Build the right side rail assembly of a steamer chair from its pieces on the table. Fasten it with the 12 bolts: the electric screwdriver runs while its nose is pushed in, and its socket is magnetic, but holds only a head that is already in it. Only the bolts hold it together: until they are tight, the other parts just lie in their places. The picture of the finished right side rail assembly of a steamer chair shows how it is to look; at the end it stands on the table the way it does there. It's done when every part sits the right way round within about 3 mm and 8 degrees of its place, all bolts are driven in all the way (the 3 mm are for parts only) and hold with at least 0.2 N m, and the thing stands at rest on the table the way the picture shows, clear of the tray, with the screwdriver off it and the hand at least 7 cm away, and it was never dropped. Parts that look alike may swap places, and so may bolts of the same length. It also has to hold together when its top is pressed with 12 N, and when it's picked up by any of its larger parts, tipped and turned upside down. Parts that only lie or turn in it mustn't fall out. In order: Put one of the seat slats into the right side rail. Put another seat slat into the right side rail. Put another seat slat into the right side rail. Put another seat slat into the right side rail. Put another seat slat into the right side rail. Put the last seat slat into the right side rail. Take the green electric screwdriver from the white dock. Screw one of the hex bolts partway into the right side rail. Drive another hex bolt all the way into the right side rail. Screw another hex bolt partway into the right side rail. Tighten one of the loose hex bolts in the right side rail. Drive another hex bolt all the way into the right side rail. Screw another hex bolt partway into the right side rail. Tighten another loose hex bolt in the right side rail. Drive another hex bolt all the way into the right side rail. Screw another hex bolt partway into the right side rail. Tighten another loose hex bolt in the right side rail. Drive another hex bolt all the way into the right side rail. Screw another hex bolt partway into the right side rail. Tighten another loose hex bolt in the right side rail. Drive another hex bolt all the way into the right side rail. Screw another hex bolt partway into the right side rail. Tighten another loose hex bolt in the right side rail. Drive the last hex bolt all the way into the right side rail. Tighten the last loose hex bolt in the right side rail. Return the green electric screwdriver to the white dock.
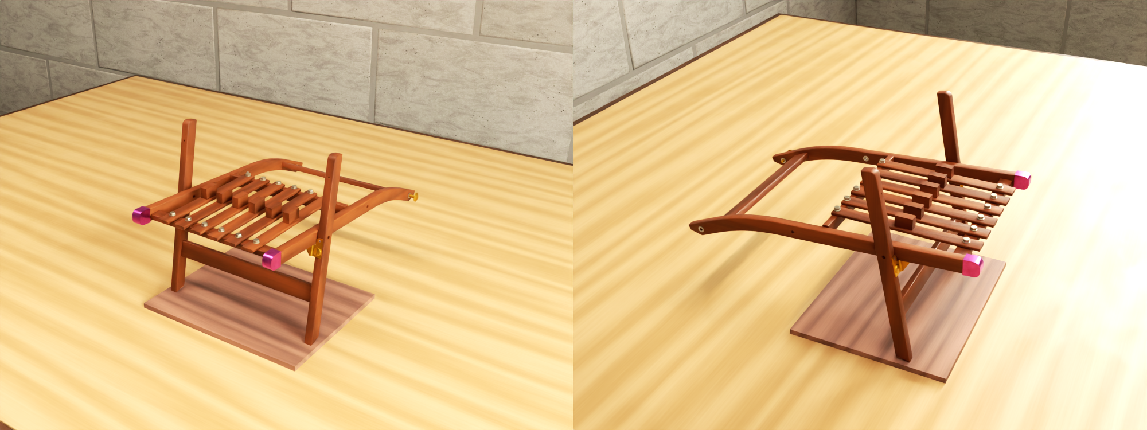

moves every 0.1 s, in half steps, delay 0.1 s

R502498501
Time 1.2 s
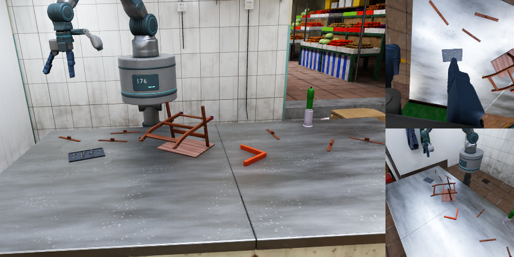C518 R367548583500600500600500504090e399425652

hold
R503496503
hold
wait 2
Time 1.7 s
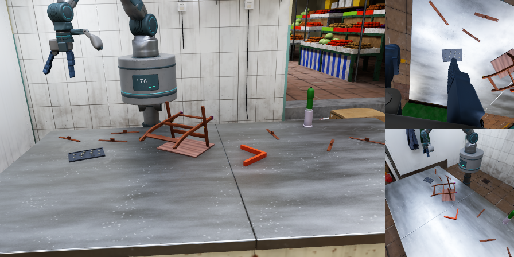C518 R367548583500600500600500504090e399425652

hold
R502498501
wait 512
R503504503
R503514503e499520496
R500524502e500532498
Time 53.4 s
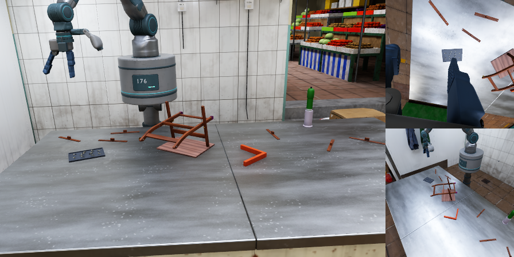C518 R367549583500600500600500504090e399426652

R500532502e500544498
R502538501e500548498
R503548503e499556496
R503556503e499564496
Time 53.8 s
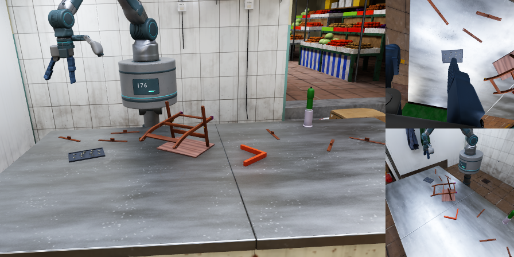C518 R367556583500600500600500504090e399435652

R500562502e500570498
R502568501e500580500
R502572501e502588501
R503576503e504596507
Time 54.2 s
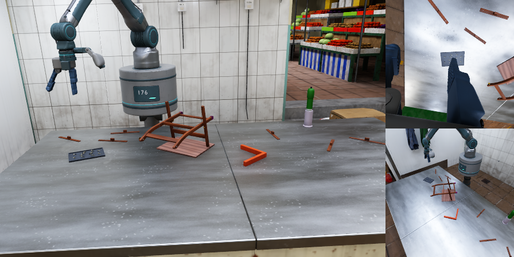C518 R367570583500600500600500504090e398447650

R503578503e507602511
R503578503e508610517
R502576501e511616522
R500574502e513620528
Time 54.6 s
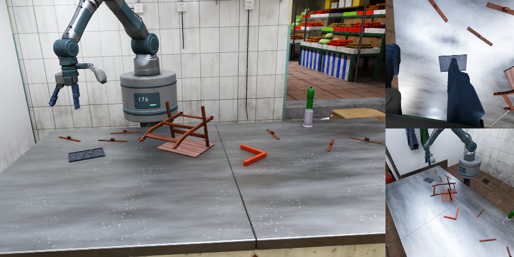C518 R367587583500600501600500504090e397461648

R500570502e516622533
R503566503e517622537
R503558503e520620542
R503552503e523618544
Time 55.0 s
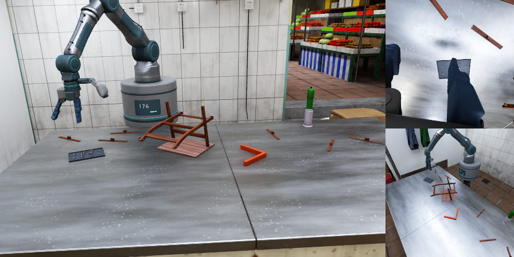C518 R367601583500600501600500504090e396473646

R503544503e523612546
R502536501e524606548
R502526501e524596548
R500518502e521584544
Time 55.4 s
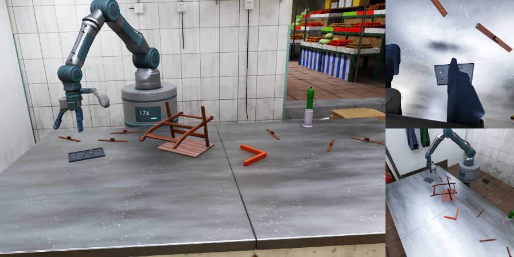C518 R367611583500600501600500504090e396482647

R501508504e520570542
Re517558537
Re515546529
Re511536520
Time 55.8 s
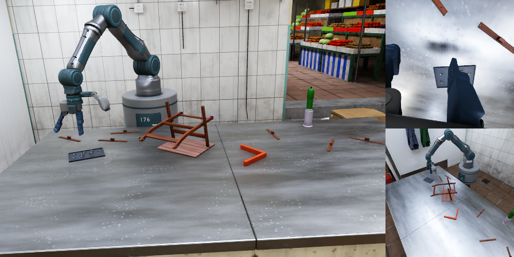C518 R367613583500600500600500504090e398486649

Re507526513
hold
hold
hold
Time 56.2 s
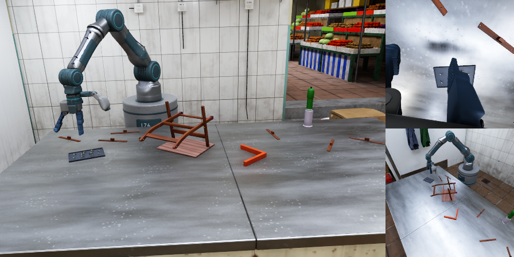C518 R367612583500600500600500504090e399490653

R502500501
R502498501
R502496501e503514503
Re504520509
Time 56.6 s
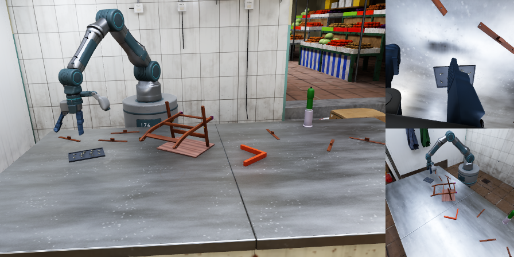C518 R367613583500600500600500504090e399491653

Re507526511
Re505526511
Re505528511
R500498502e504526509
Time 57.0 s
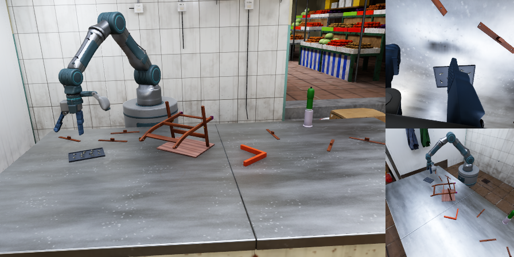C518 R367613583500600500600500504090e400494655

hold
Re502516501
R502498501
hold
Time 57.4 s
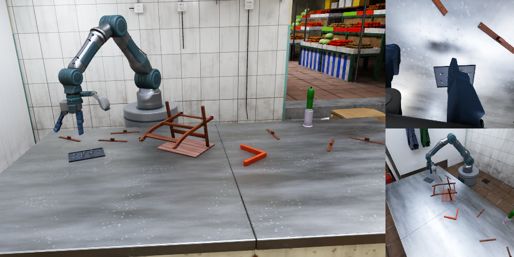C518 R367613583500600500600500504090e401498657

hold
hold
hold
hold
hold
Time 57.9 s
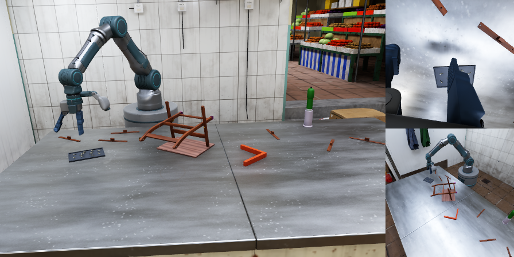C518 R367613583500600500600500504090e401498657

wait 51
R502498501500500500460
R512498507500502498460
R527500518499502496460
R551498535499506494500
R571496549498508490464
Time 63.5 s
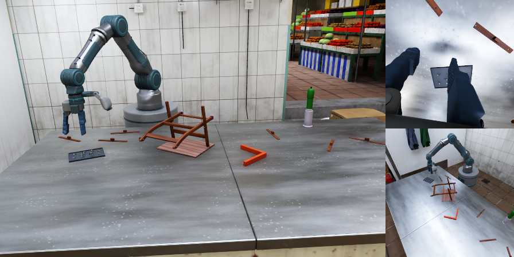C518 R372613587503600500600497502050e403496659

R586492558497512486500
R591494565498516482500
R590500561500518482500
R583508555500518484500
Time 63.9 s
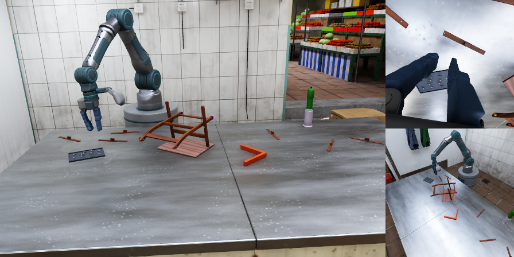C518 R389613598513599497599487492026e409488668

R565520542501518487500
R546532530500516490500
R527538518500510492500
R512534509501504496500
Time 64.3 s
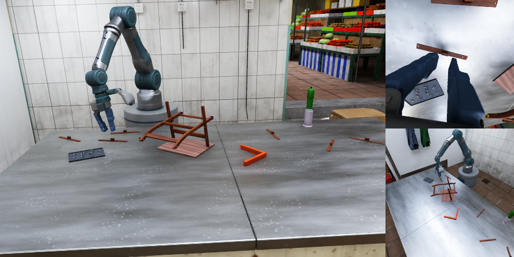C518 R399619605519598495596480481026e411487669

R503522503
hold
hold
hold
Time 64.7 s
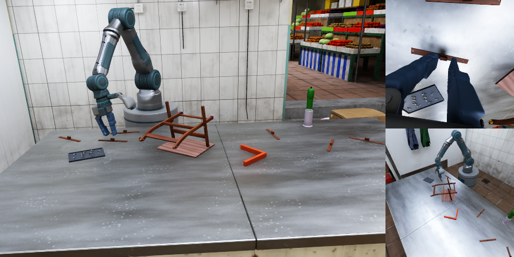C518 R400622605520598496596480481026e410489668

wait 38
R502498501
R504506501
R506514501
R504522501
R502522501
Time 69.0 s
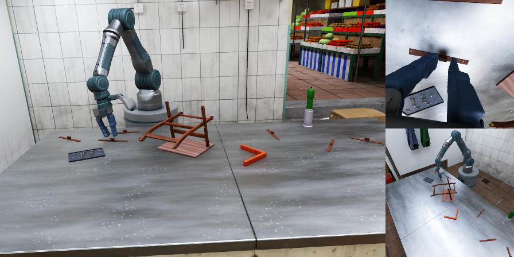C518 R400625605520598496596480481026e410490666

R500522502
R499518502
R499514502
R499510502
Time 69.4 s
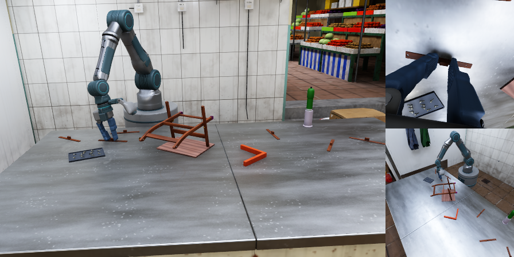C518 R400629605520598496596480481026e409492663

hold
R502504501
R504504501500500498487
hold
